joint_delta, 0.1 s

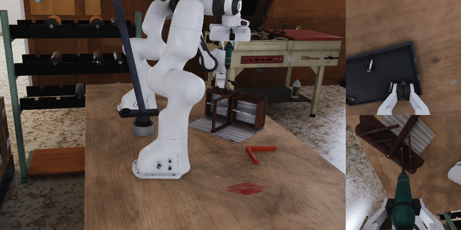R joints 29 13 26 96 -6 72 -19, 451 130 377, 1 0 -100, -97 26 -1, 31. L joints -54 39 30 124 -43 28 -186, 569 542 15, 0 0 -100, -26 -97 0, 2. Camera -231 -1581 674, 22 91 -34, 98 -22 3

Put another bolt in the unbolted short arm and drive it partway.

R501502500498498504501470 L500500500500500500500498
